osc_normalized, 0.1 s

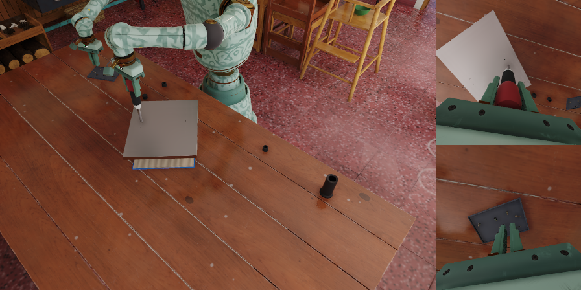R 611 -246 67, 0 0 -100, 57 -82 0, 8. L 624 310 255, 0 0 -100, 25 -97 0, 38. Base. Camera 896 1238 972, -38 -55 -74, -82 57 -1

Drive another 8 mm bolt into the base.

[0.003, -0.002, -0.049, 0.000, 0.000, 0.000, 0.84, 0.000, 0.000, 0.000, 0.000, 0.000, 0.000, 1.00, 0.000, 0.000, 0.000]
